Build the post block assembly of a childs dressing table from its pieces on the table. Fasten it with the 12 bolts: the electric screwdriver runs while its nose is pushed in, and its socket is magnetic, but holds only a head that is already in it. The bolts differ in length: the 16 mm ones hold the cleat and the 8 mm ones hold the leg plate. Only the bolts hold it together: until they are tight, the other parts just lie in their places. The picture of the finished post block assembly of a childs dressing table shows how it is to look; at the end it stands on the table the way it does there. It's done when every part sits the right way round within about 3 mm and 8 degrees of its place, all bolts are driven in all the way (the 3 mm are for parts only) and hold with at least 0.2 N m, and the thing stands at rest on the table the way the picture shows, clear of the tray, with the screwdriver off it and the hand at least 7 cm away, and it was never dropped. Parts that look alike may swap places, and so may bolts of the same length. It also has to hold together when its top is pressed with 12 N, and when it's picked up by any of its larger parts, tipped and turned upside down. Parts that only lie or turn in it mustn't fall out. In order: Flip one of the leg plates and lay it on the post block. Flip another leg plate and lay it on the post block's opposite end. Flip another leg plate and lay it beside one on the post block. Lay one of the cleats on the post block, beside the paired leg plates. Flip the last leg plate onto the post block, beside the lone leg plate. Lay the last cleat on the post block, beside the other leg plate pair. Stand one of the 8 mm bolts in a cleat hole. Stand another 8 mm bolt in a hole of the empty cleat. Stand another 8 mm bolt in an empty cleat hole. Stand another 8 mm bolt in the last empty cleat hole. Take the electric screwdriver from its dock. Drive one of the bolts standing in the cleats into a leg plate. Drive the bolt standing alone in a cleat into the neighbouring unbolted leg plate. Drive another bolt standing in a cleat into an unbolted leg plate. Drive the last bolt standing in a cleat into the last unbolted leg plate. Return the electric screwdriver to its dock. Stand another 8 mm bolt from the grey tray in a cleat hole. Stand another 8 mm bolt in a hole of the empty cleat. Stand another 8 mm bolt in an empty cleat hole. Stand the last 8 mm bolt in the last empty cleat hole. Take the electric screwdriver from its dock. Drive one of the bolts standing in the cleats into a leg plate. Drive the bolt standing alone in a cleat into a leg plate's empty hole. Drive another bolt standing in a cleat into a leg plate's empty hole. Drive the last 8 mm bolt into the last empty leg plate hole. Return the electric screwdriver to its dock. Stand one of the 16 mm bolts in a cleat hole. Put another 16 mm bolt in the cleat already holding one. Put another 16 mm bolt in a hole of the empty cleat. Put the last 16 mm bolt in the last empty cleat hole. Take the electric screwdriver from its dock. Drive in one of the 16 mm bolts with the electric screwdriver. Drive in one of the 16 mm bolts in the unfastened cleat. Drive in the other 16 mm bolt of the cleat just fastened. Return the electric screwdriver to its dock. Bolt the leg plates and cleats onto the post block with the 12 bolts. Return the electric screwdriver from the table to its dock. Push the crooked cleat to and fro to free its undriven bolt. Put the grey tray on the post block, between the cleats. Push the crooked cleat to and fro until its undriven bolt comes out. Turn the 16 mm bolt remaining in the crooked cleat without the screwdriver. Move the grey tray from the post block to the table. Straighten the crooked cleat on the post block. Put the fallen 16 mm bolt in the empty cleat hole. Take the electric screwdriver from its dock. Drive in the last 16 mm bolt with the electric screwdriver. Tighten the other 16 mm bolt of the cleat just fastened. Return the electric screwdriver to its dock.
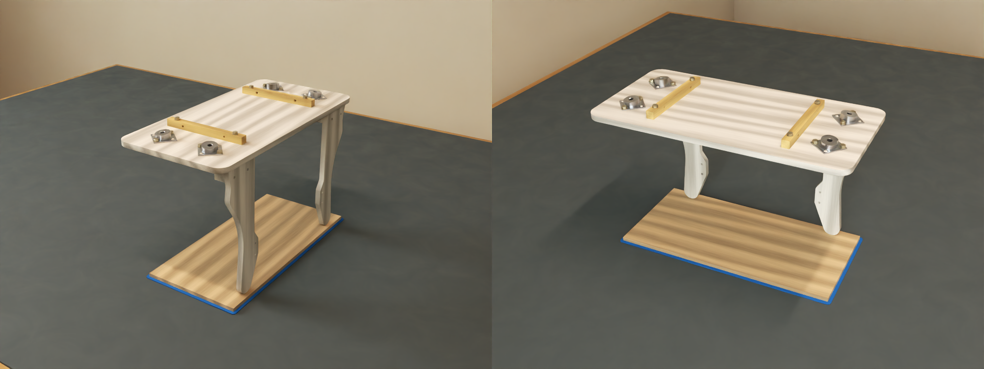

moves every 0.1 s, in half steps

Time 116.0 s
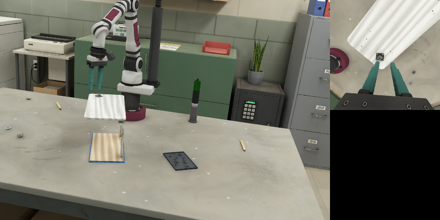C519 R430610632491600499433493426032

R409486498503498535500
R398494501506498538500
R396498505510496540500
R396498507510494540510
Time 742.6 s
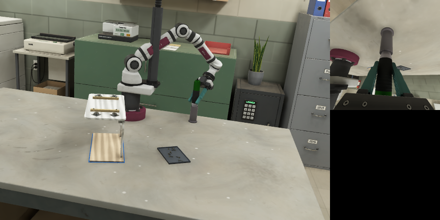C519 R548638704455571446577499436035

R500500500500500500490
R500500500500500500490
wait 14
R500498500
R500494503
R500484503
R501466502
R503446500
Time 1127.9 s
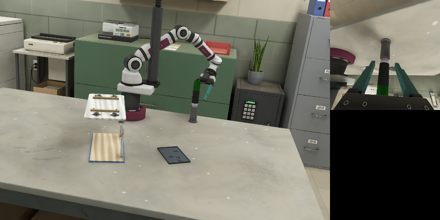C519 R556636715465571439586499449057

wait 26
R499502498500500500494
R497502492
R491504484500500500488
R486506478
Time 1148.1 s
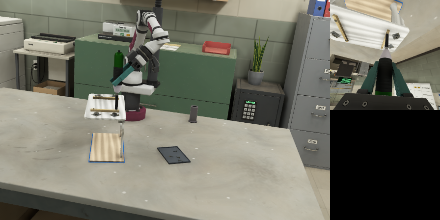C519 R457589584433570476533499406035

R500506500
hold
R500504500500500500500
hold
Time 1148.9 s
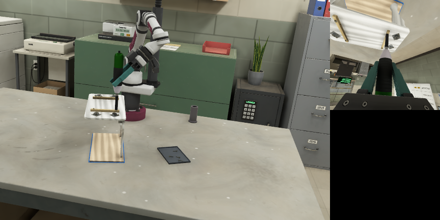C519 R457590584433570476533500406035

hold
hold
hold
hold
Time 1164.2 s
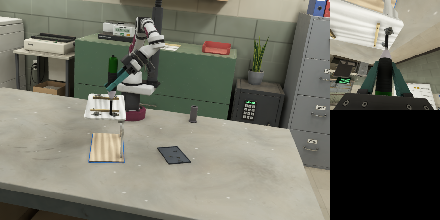C519 R453592574433570476533500406035

hold
hold
hold
R500506500
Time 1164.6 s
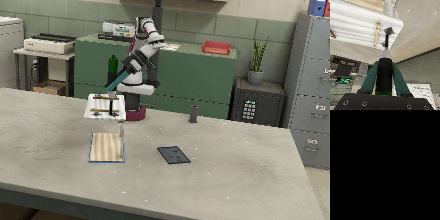C519 R453592574433570476533500406035

hold
hold
hold
hold
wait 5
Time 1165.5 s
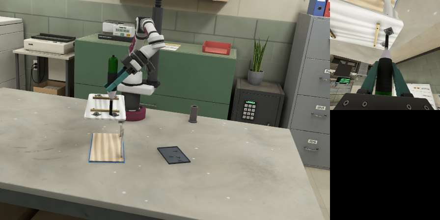C519 R453592574433570476533500406035

hold
hold
hold
R500502500
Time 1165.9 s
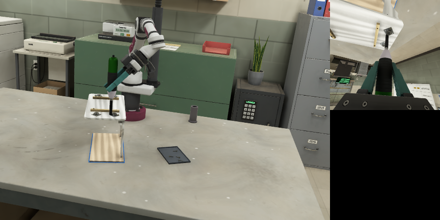C519 R453592574433570476533500406035

R500500500
R500496500
R500492500
R500486500
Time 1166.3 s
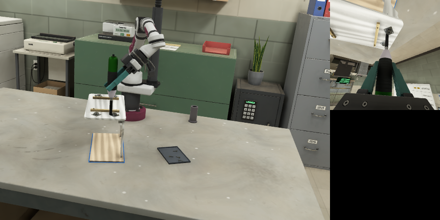C519 R453592574433570476533500406035

R500476500
R500470500
R498468501
R496468501
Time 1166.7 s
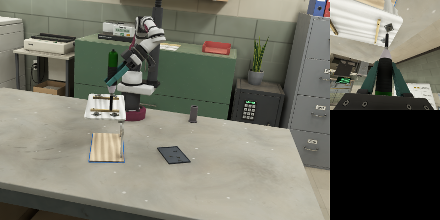C519 R453586574433571476533500406035

R482472506
R464480515
R447490522
R436498528
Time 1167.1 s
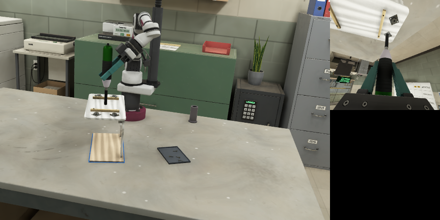C519 R446582577433570476533500406035

R440506527
R454512522
R472516516
R489516508
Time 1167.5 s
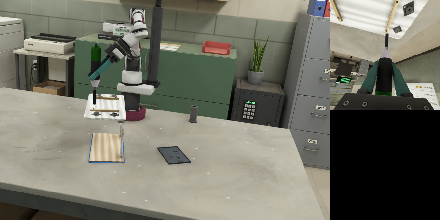C519 R436585581433571476533500406035

R500514503
R503508500
hold
R500500500
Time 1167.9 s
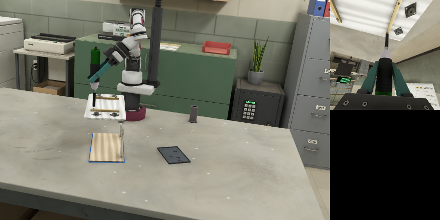C519 R435587582433570476533500406035

hold
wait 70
R500500500
R500502500
R500504500
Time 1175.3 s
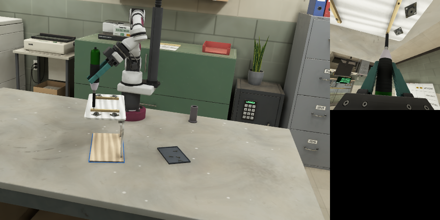C519 R435588581433570476533500406035

R500506500
R500506500
R500504500
R502504499
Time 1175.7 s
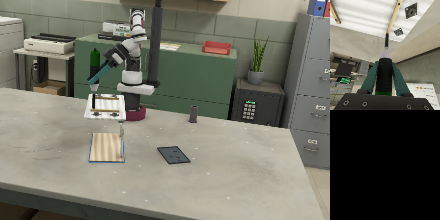C519 R435589581433570476533500406035

R502506499
R502506499
R500506500
hold
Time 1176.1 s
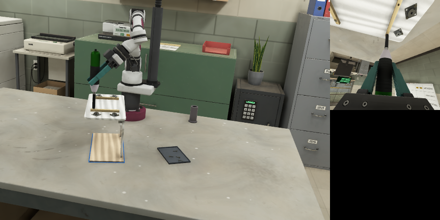C519 R435590581433570476533500406035

hold
hold
hold
hold
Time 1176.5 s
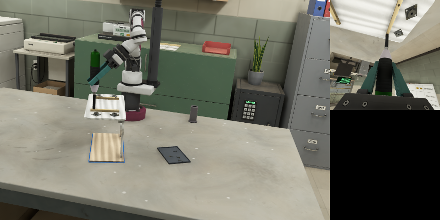C519 R435590581433571477533500406035

hold
hold
hold
hold
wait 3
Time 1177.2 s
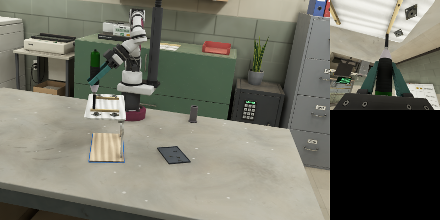C519 R435590581433571477533500406035

hold
hold
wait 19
R500498500
R502492499
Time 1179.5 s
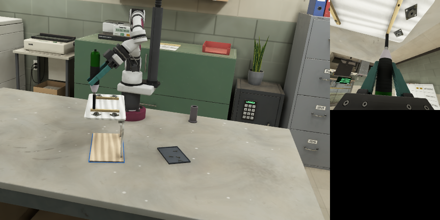C519 R435590581433571477533500406035

R502484499
R502472499
R504468495
R506470488
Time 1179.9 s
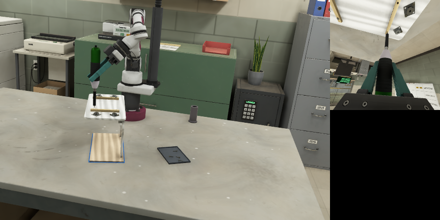C519 R436586581433571477533500406035

R510484480
R514500472
R512512476
R508516487
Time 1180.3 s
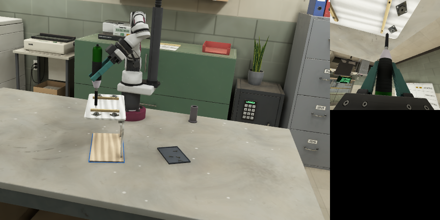C519 R438585576433571477533500406035

R505514496
R504508499
R502502499
R500500500
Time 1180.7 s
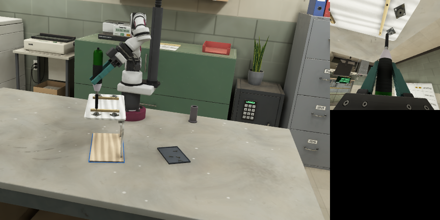C519 R439587576433570476533500406035

hold
hold
hold
hold
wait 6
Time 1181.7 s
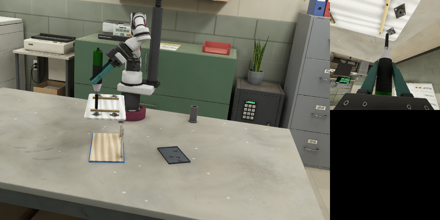C519 R439587576433571476533500406035

hold
hold
hold
hold
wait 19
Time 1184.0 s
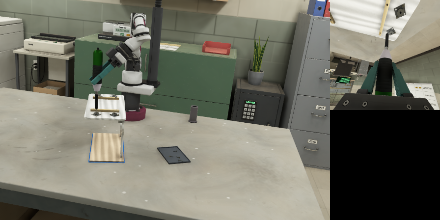C519 R439587576433571476533500406035

hold
hold
hold
hold
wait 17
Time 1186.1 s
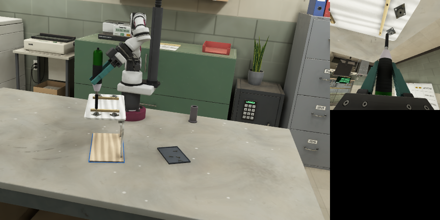C519 R439587576433571476533500406035

hold
hold
hold
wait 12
R500500500
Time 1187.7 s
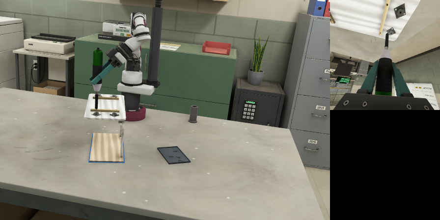C519 R439587576433571476533500406035

R501502502
R501506502
R501506502
R500506500
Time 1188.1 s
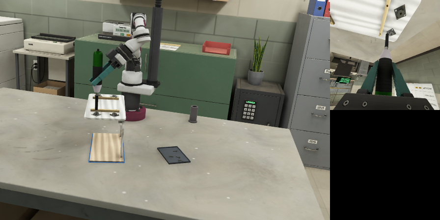C519 R439588576433570476533500406035

R500506500
R500506500
R500504500
R500504500
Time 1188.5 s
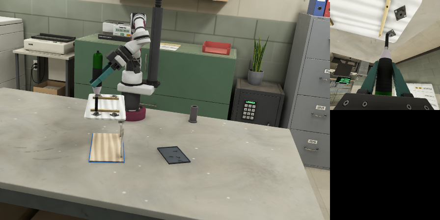C519 R439590576433570476533500406035

R500504500
R500504500
R501504502
R501504502
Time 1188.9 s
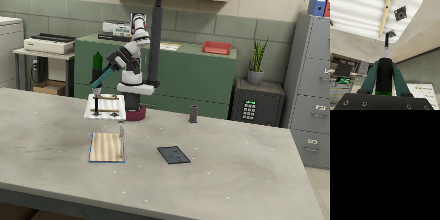C519 R438591576433570476533500406035

R500506500
R500506500
hold
hold
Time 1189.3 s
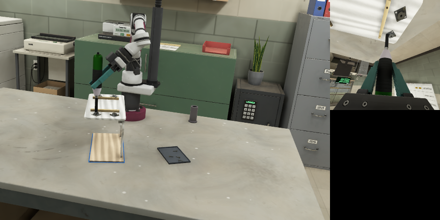C519 R439591576433570476533500406035

R500506500
hold
hold
hold
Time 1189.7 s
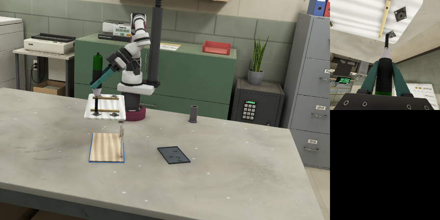C519 R439591576433570476533500406035

hold
hold
R500506500
hold
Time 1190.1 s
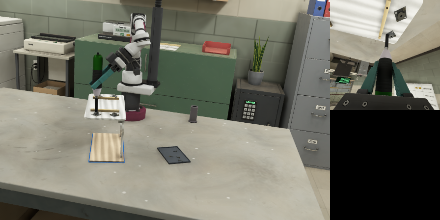C519 R439591576433570476533500406035

hold
hold
R500506500
hold
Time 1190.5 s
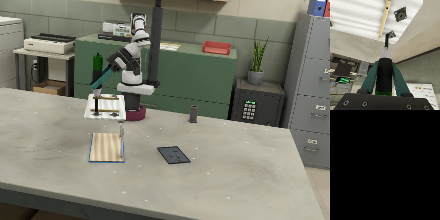C519 R439592576433570476533500406035

hold
hold
hold
hold
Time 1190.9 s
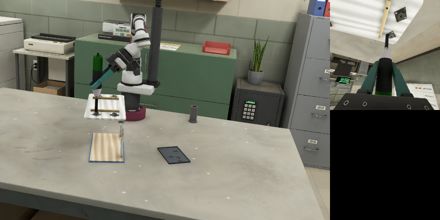C519 R439592576433570476533500406035

hold
hold
hold
hold
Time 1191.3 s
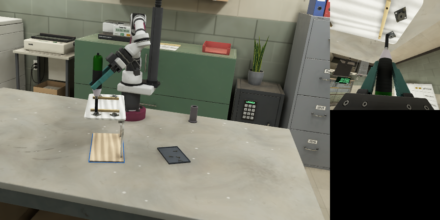C519 R439592576433570476533500406035

hold
R500506500
hold
hold
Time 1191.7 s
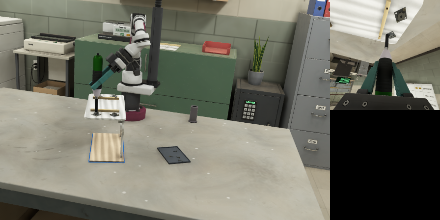C519 R439592576433570476533500406035

hold
hold
hold
R500506500
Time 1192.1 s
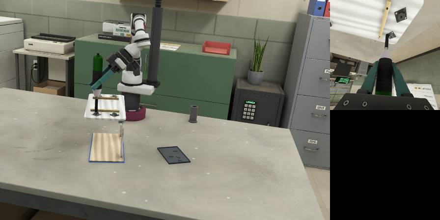C519 R439592576433570476534500406035

hold
hold
hold
hold
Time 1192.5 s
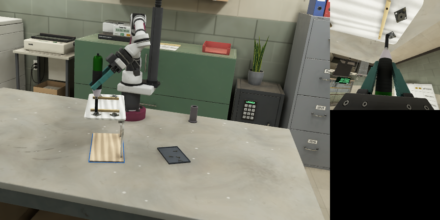C519 R439592576433570476533500406035

hold
hold
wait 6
R500504500
R500500500
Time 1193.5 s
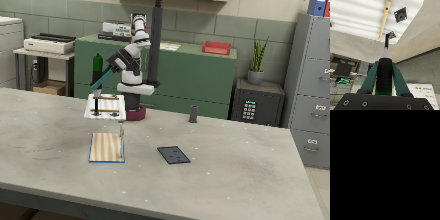C519 R439592576433570476533500406035

R500496500
R500492500
R500486500
R499476498
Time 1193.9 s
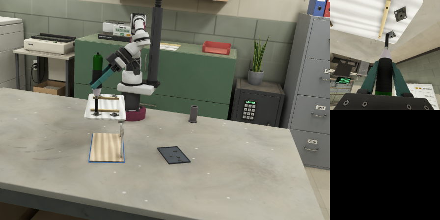C519 R439591576433571477533500406035

R499468498
R500464503
R497466512
R496472528
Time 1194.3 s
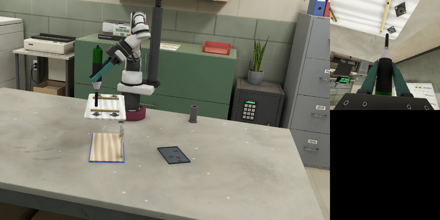C519 R438585576433571476533500406035

R491482552
R486490572
R484496586
R485498594
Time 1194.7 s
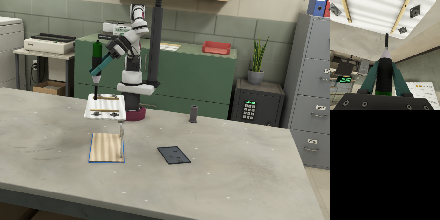C519 R435582590433570475534499406035

R483500595
R483502595
R484504596
R488506591
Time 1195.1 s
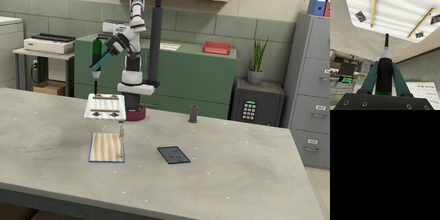C519 R432583610433570475534499406035

R490510574
R491514552
R493518528
R497518510
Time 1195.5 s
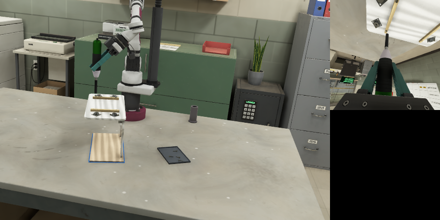C519 R430586621433570476534500406035

R500512503
R501504502
hold
hold
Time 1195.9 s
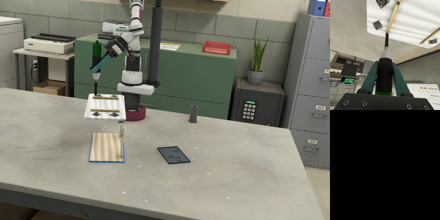C519 R430588621433571476533500406035

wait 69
R502500499
hold
R501502502
R500504503
